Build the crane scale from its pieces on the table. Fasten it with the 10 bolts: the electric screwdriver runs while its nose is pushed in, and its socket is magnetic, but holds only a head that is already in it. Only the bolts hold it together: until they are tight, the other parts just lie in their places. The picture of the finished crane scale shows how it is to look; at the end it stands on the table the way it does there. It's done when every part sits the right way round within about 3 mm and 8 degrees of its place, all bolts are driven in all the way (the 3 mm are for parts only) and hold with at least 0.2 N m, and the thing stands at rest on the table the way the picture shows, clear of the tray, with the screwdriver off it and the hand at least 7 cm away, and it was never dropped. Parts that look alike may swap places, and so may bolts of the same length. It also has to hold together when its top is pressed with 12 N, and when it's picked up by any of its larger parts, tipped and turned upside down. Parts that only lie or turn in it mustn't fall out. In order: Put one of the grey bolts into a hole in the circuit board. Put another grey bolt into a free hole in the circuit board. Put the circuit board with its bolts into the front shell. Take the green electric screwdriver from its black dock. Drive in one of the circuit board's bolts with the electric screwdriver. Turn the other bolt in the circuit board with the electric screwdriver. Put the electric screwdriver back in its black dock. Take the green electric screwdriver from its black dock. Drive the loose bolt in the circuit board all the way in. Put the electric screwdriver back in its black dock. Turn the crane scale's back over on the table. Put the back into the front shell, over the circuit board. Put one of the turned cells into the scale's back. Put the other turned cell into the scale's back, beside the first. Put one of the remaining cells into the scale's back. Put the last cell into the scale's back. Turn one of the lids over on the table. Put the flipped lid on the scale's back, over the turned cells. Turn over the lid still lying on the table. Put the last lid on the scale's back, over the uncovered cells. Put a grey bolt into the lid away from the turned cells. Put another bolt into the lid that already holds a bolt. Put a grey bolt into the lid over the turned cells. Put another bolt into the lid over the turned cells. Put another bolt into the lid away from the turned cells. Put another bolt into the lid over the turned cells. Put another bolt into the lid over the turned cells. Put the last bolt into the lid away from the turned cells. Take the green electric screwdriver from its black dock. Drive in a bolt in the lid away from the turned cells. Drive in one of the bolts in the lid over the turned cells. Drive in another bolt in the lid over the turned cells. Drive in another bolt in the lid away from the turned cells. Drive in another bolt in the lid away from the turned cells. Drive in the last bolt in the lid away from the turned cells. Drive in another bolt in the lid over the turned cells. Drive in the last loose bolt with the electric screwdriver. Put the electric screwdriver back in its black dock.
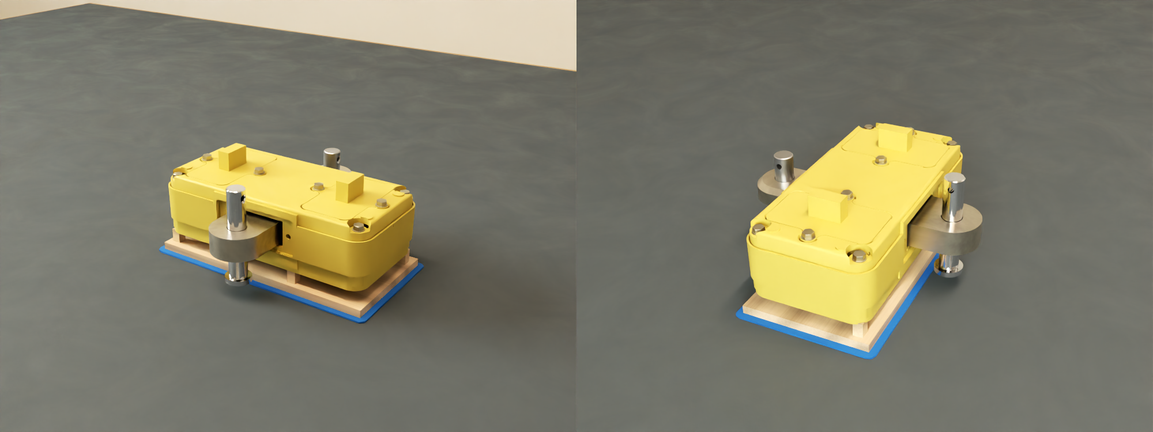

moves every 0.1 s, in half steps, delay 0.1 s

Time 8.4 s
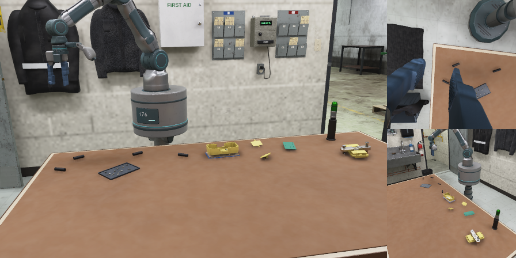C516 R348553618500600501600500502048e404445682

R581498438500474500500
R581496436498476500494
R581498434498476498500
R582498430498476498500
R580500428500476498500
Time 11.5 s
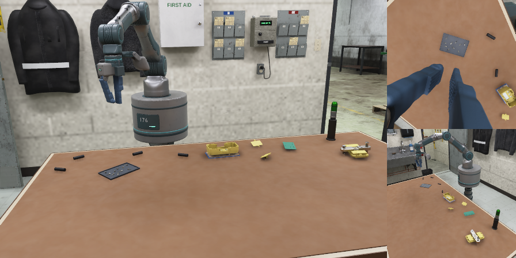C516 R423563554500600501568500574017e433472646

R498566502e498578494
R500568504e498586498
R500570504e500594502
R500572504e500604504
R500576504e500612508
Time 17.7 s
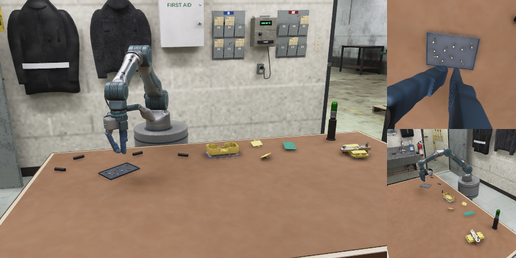C516 R423616558500600501583500556011e433521648

R491538554498584500495
R489538556500586498500
R489540552500582498500
R490540546500576500500
R492538538500560500500
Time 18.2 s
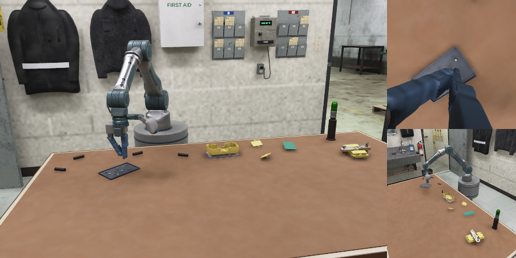C516 R420626571500600501599500484000e432516654

R495536528500540500500
R497528518500522500500
R500518508
R502506502500502500500
R508500498
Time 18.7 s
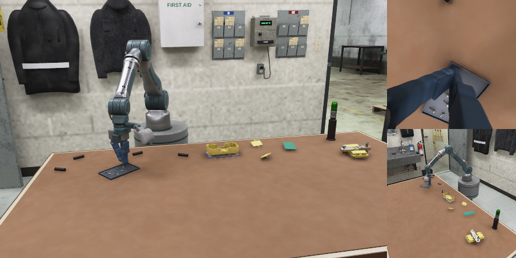C516 R419635577500600501588500452000e431516654

R512496495
R516498491
R519498489
R520500491
R516496491
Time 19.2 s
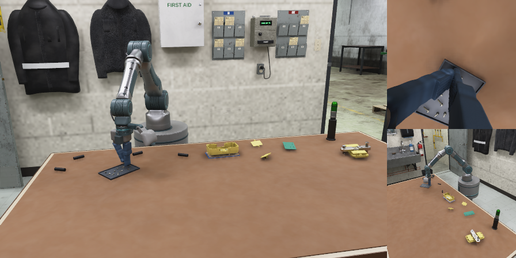C516 R423636575500600501588501452000e432517653

R512494495
R506488496
R500484500
R498482502
R498484504
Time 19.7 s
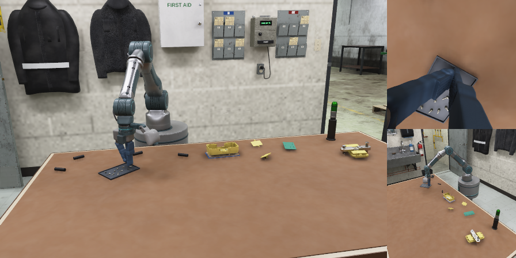C516 R426634573500600501588501452000e434517653

R498488504
hold
hold
hold
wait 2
R500494502500496500500
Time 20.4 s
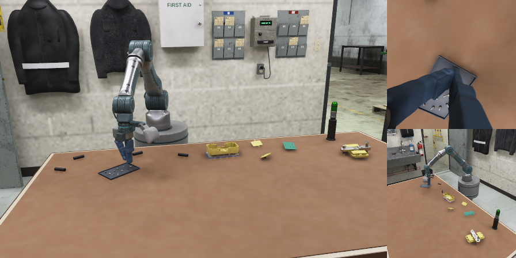C516 R425632574500600501588500452000e434516654

R500488504500492500500
R500482504500480500500
R502478502500464500514
R504482500500444500508
R504486502500430500510
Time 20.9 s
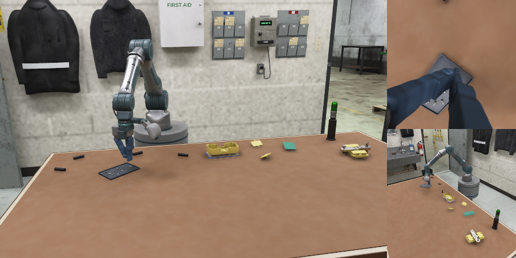C516 R426629574500600501596500471000e434515655

R504492504500422500500
R504492504500420500500
R504494504500420500500
R504494504500420500507
R504494504500420500500
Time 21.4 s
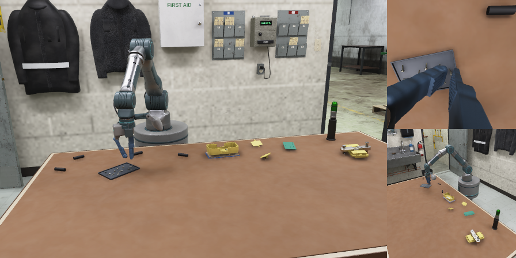C516 R427627574500600501591500541017e435514656

R504494502500418500500
R504494502500418500500
R504492504502420500500
R504492504502424500500
R504494504500430500500
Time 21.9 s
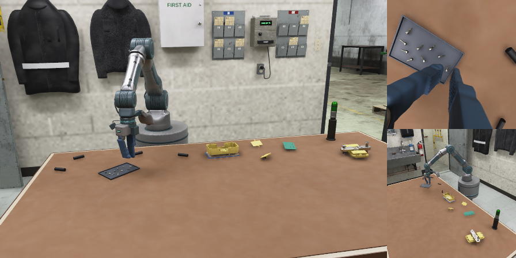C516 R427626575500600501540499592017e435513656

R502494504500446500500
R502494504500464500500
R502496502500480500500
hold
hold
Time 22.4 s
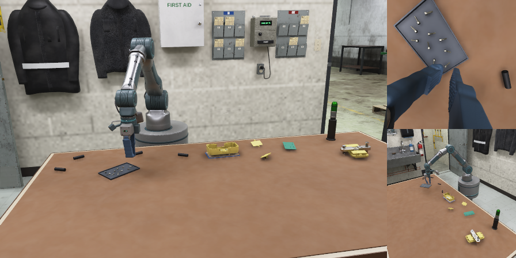C516 R428626575500600501504499600017e435513657

hold
hold
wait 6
R494502502506500500500
R486508499514500499500
R474518495524500499500
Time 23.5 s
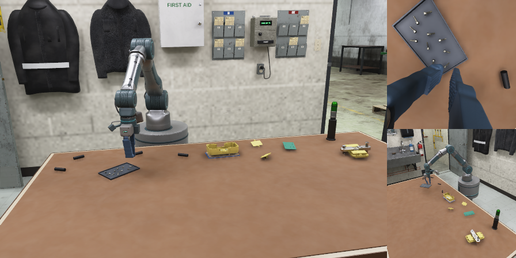C516 R427626575500600504504496600017e435514656

R466526494532500498500
R468528494530500498500
R474526497522500499500
R486516501512500501500
R496510502
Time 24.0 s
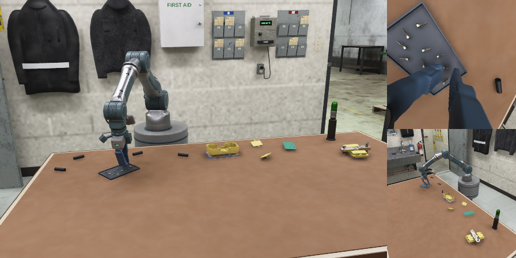C516 R420633573501596527504473596017e431528642

R500504502
hold
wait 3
R500498502
R500502500
R500506498
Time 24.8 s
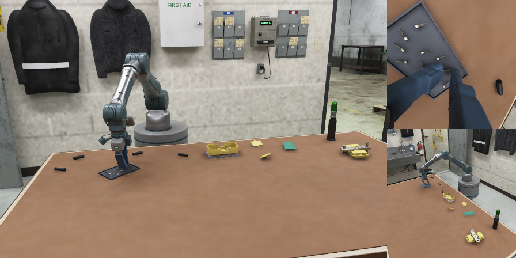C516 R420634573501596527504473596017e431530641

R498508500
R498506502
R498504502
R500504502
R500504502
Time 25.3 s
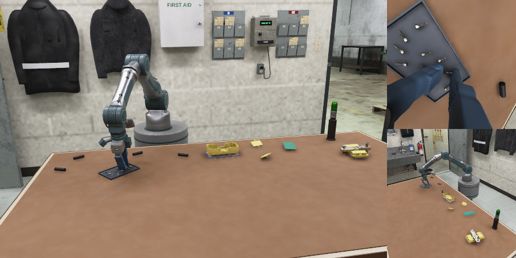C516 R420636573501596527504472596017e430532640

R500496502
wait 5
R498498502500500500496
hold
hold
R500498504504500500500
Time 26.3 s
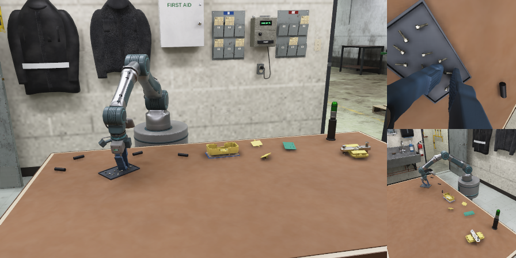C516 R420637573501596528504472596015e430532640

R500498504510500501500
R502498502512500499500
R502500502512500499500
R500498504508500500500
R500500504504500500500
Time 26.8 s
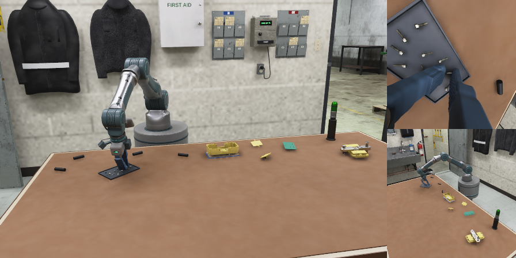C516 R420637573501594535504465594013e430536637

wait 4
R500502504
R500506502
R500510504
R500514504
hold
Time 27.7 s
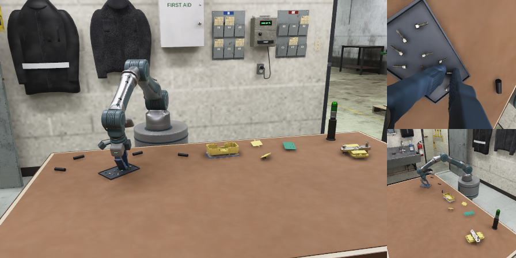C516 R420637573501593536504464593013e430538636

R500514504502500500497
hold
R500514504500500500497
hold
hold
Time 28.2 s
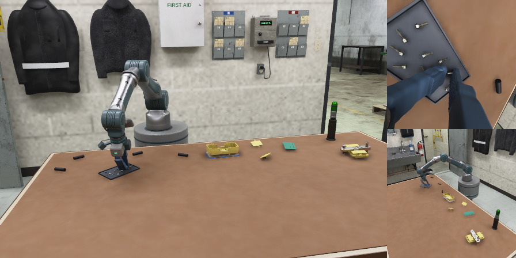C516 R420637573501593537504463593011e430538635

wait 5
R500514504496500500500
R500512504484500499500
R500512504474500501500
R500510504468500502500
R500510504468500500500
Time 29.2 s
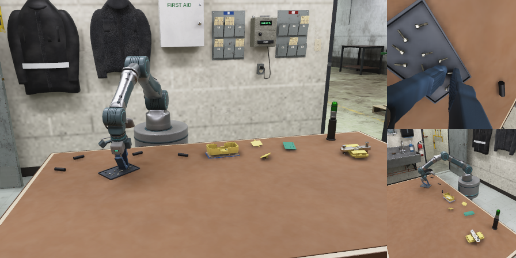C516 R420637573501596527504473596011e430532639

R500510504470500500500
R498510504470500502500
R498510504470500502500
R498510504470500500500
R498510504470498500500
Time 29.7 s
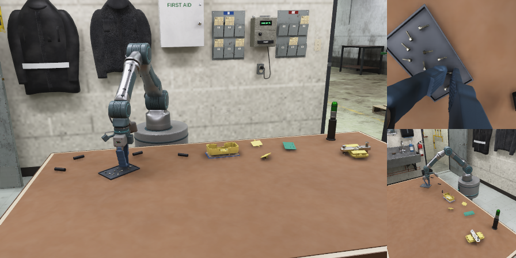C516 R420637573500600498504502600010e431518651

R498510504474500501495
R498510504486500501495
R498512504498500500495
R498512504502500500500
R500512504498500500500
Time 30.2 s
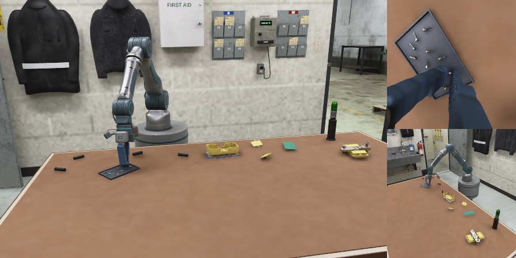C516 R420636573499598480504520598000e431512658

R500506502492500502500
R500498502500500500500
hold
hold
hold
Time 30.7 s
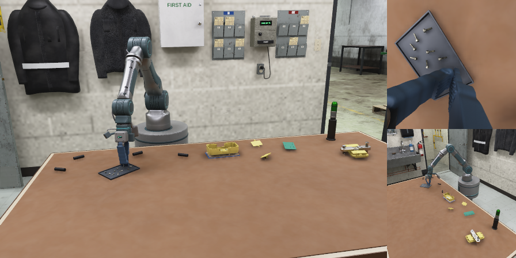C516 R420636573499598480504520598000e431512658

hold
hold
hold
R502504506494500500500
R504508506490500499500
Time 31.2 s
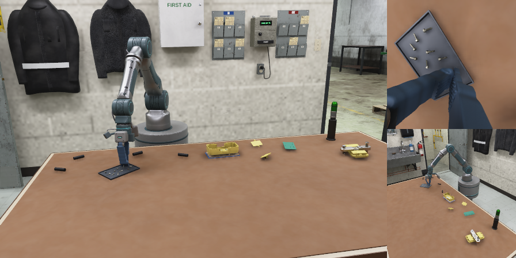C516 R420636573499598480504520598000e431512659

hold
hold
hold
R502508504500500500500
hold
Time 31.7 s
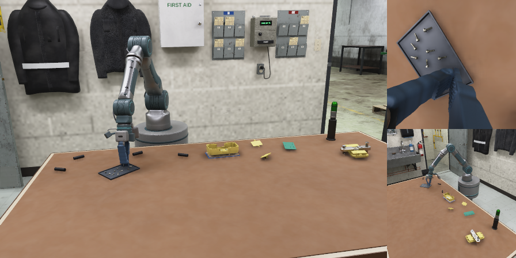C516 R420637573499597475504525597000e432511660

hold
hold
R502506504
R500502504
R500500504
